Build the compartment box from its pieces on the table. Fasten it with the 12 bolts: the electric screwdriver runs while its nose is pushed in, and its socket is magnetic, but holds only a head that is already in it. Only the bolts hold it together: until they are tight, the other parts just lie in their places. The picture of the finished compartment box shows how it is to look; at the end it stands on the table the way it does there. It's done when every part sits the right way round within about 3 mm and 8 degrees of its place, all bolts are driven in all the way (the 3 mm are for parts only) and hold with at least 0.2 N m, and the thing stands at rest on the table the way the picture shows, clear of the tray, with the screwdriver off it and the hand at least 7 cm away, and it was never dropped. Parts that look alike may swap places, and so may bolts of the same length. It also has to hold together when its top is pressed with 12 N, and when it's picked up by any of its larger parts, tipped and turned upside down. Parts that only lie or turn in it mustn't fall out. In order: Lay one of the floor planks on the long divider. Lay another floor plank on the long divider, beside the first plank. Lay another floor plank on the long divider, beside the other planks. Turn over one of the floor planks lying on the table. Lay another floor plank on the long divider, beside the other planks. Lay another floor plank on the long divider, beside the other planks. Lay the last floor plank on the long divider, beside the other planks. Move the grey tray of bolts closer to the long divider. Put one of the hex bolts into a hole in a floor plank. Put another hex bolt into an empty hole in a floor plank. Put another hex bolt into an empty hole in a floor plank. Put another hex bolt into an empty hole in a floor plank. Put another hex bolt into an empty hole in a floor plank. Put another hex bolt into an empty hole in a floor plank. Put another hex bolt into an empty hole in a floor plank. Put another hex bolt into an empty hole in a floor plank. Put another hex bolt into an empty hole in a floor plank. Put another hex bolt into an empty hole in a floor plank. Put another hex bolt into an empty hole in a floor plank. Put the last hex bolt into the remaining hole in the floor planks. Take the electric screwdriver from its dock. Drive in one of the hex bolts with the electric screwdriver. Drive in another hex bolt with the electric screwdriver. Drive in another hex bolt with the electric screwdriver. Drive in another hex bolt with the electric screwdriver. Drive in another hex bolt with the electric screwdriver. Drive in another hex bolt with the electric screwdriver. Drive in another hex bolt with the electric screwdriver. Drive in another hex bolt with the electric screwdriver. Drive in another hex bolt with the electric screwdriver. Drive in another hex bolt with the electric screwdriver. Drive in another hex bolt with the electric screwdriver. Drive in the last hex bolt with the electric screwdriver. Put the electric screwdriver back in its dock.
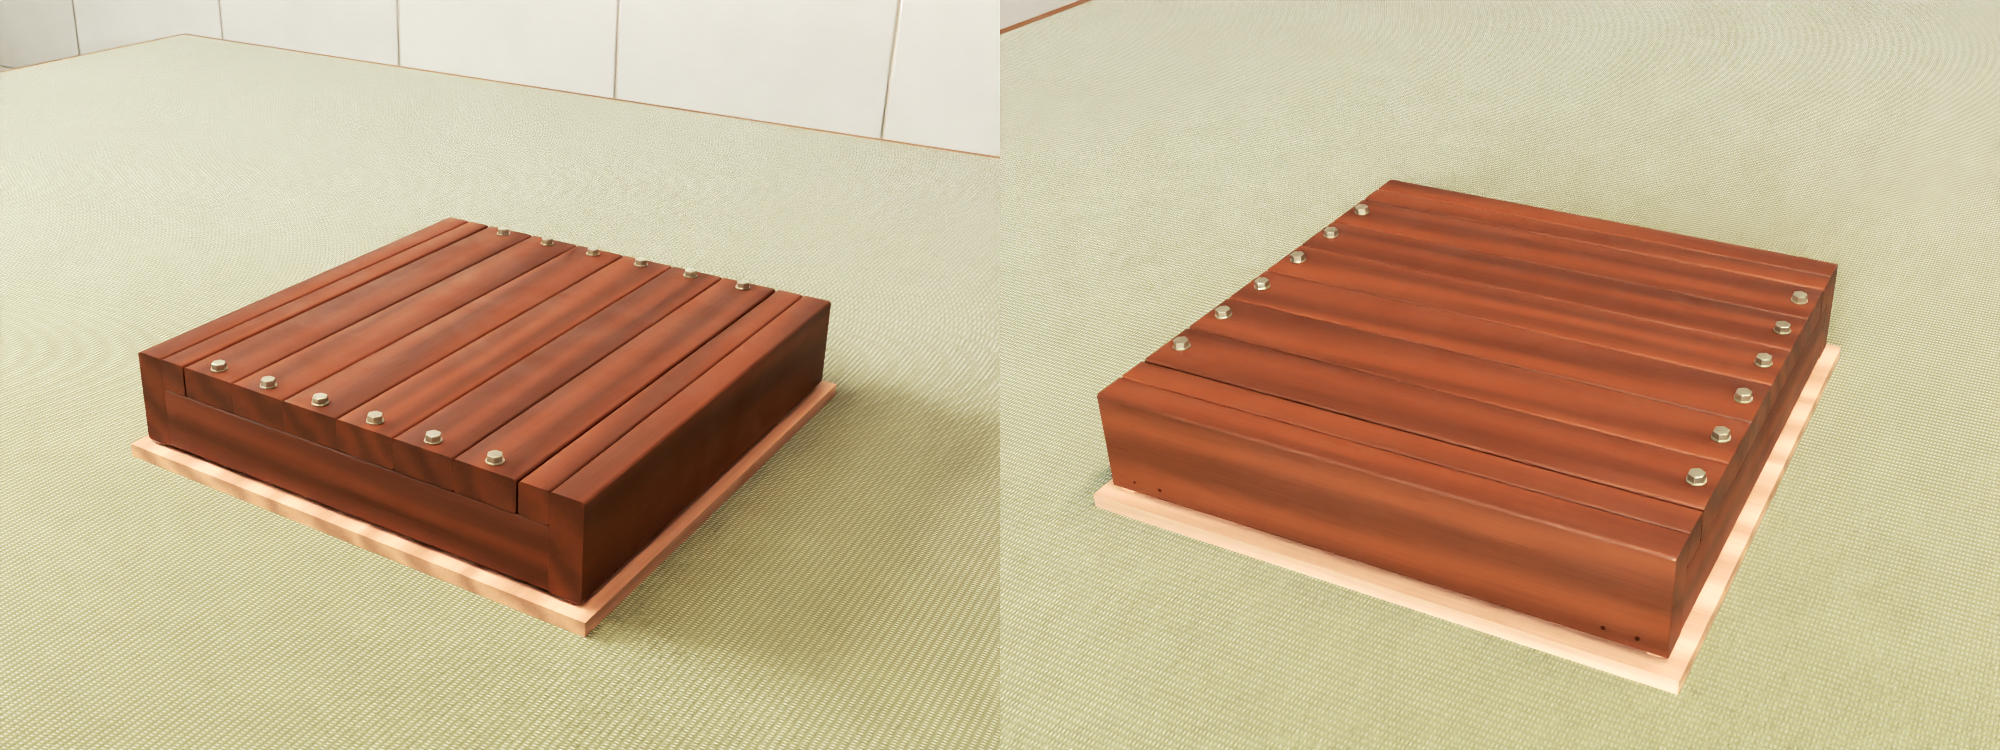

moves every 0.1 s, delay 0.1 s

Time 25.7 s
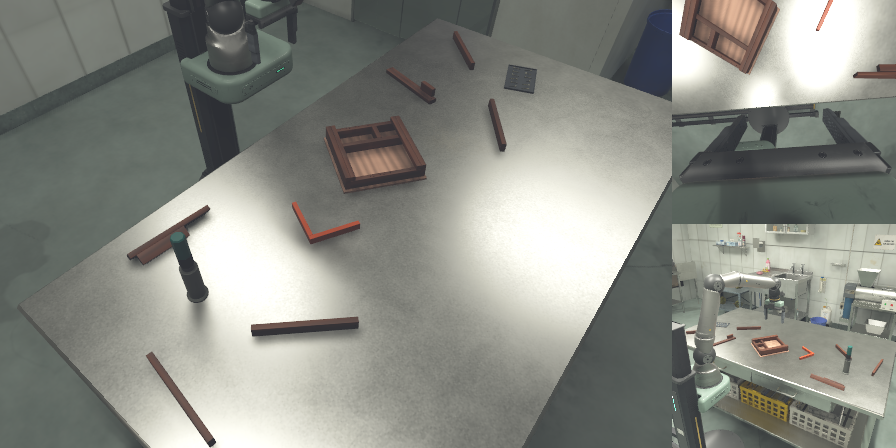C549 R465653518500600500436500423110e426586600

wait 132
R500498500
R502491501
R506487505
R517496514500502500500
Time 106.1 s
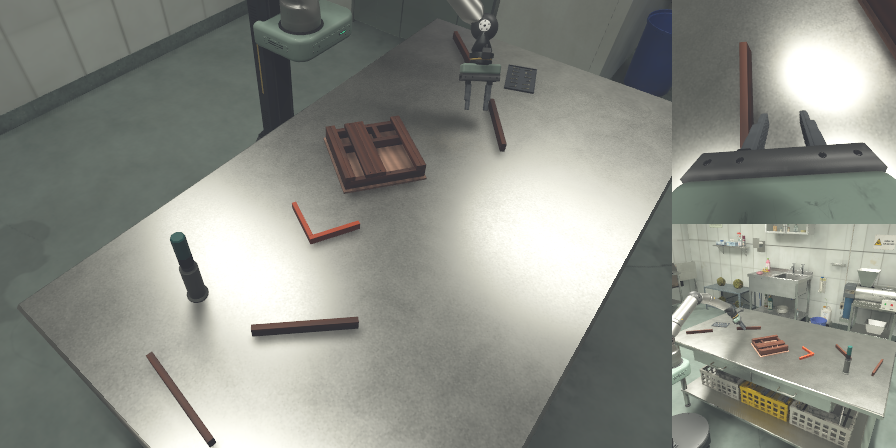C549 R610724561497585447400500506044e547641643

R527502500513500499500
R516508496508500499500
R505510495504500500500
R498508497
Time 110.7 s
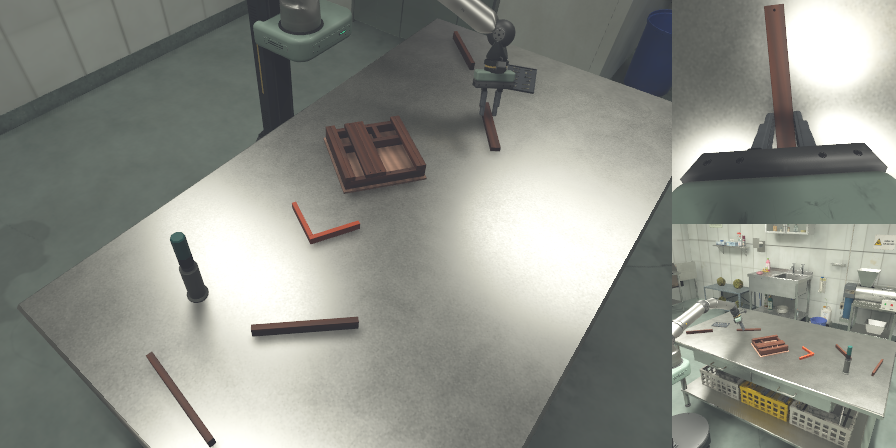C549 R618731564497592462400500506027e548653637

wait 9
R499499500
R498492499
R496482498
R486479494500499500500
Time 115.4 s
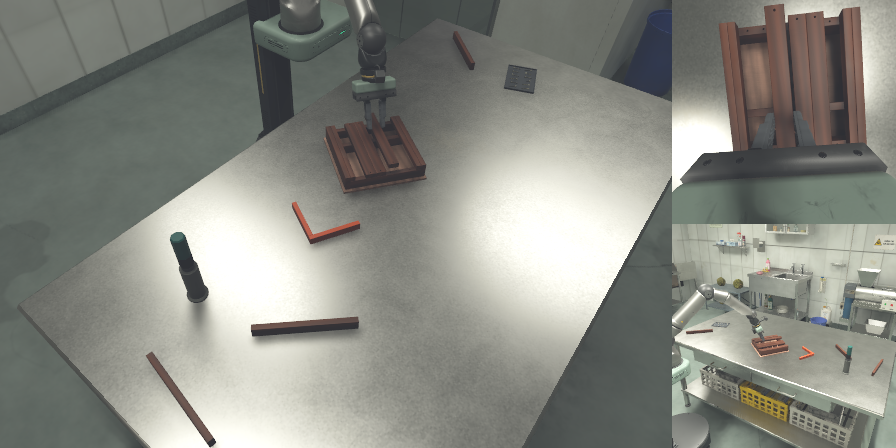C549 R529717529509593463403501477026e493613619

R498506499
R498504499
R498502499
R499502499
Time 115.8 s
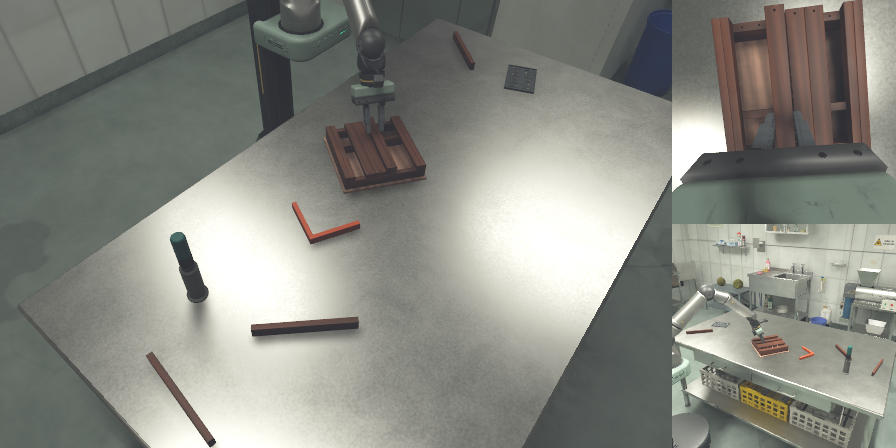C549 R528720529509592463403500477026e493614619

R499502500
hold
R500500500
hold
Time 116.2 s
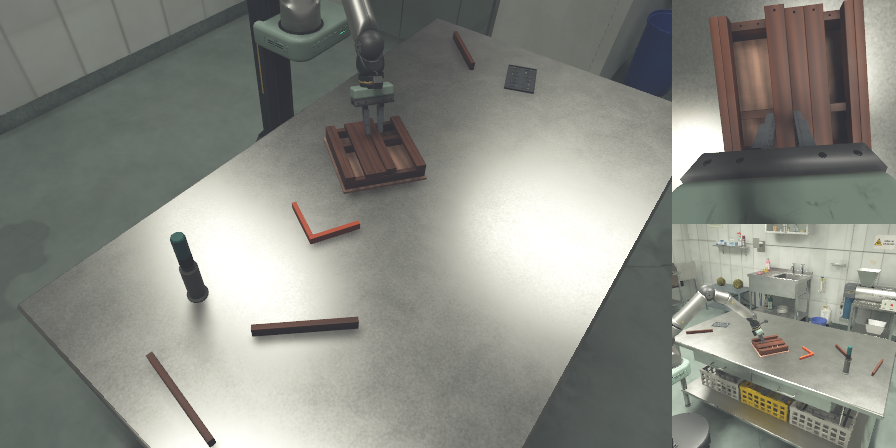C549 R528720529509592463403501477026e493614619

hold
R500500500500500500515
R500500500500500500505
hold
hold
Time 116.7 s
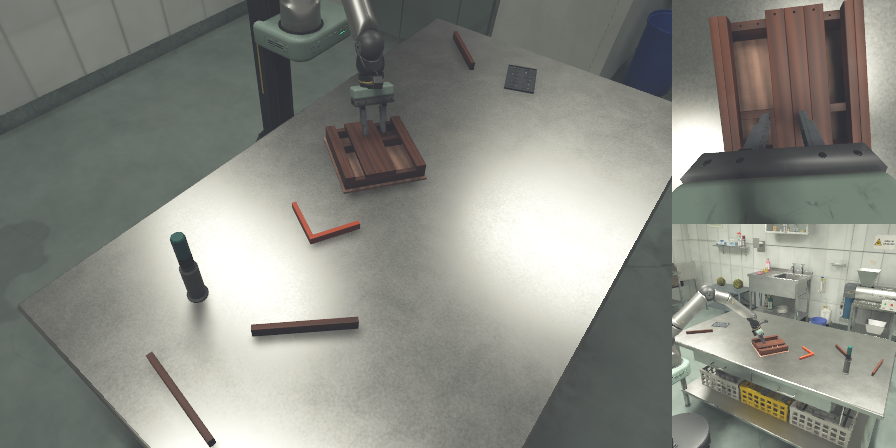C549 R528720529509592463403501477033e493614619

R500499500501500500500
R500490500503500501500
R500481499506500502509
R502480492512500503500
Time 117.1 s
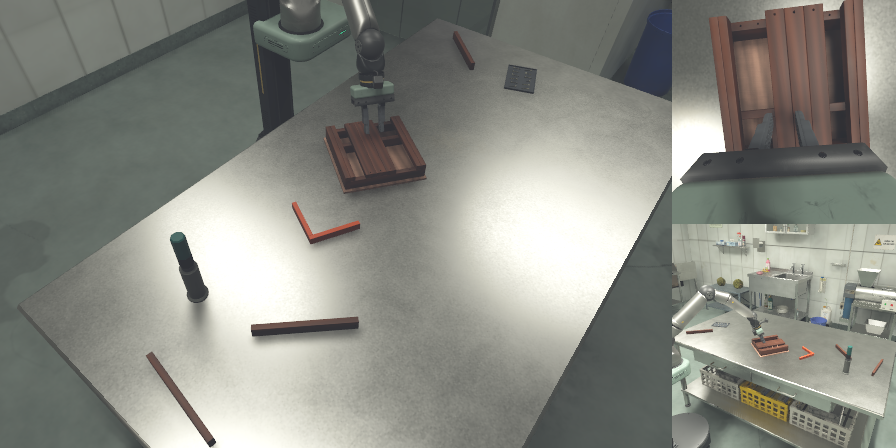C549 R528719529509593465403500477031e492614619

R504483484519500504500
R505485482521499505504
R504486484518499505500
R503490490513500503500
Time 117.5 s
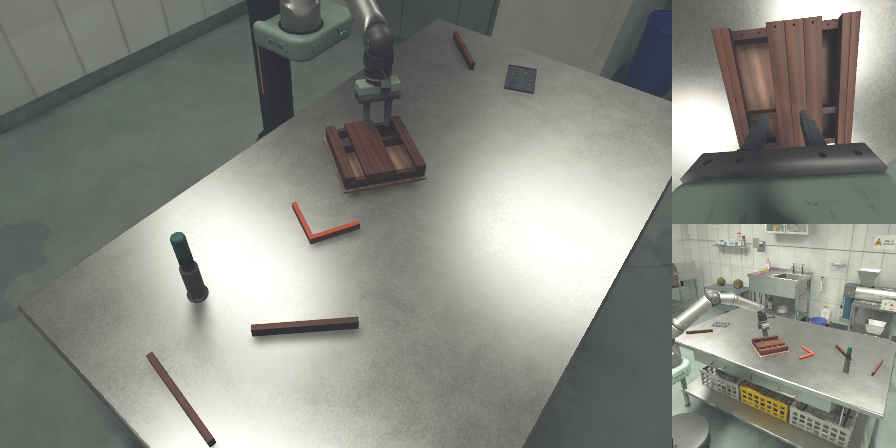C549 R530709522502600491403500477044e495631606

hold
hold
hold
hold
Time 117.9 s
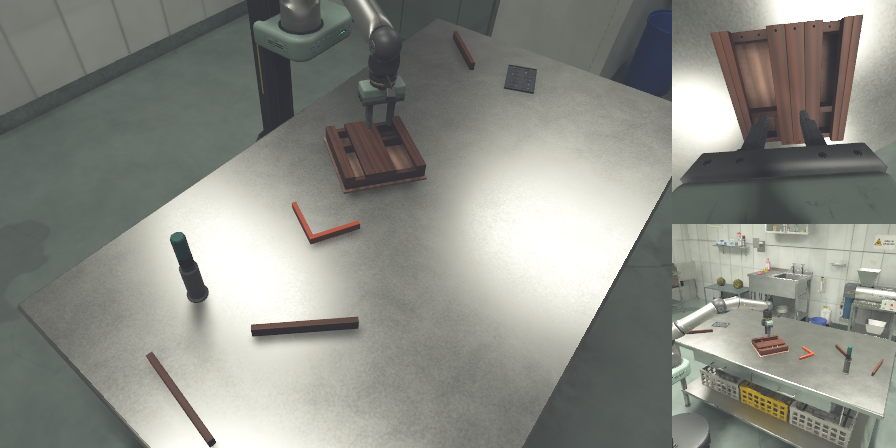C549 R530708521500600500403500477044e496636604

hold
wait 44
R500499500
R501492502
R503484506
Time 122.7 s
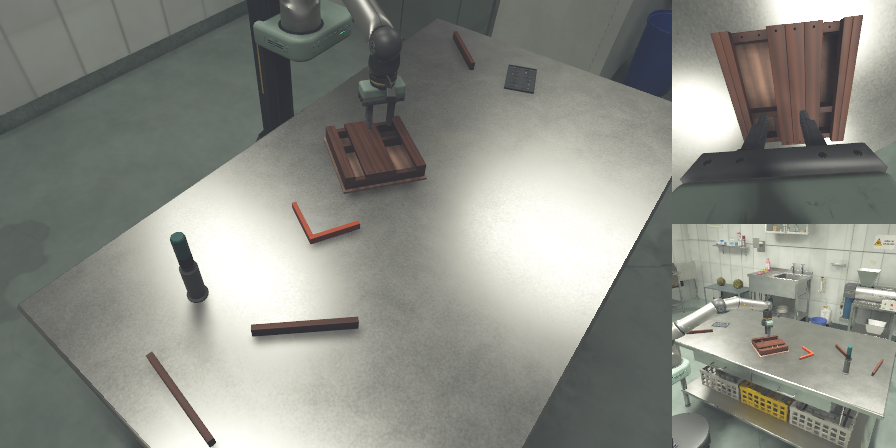C549 R530707521500600499403500477044e496636604

R509487519498500500500
R515497532495501500500
R518502542494501499500e498457532
R519505545495501499500
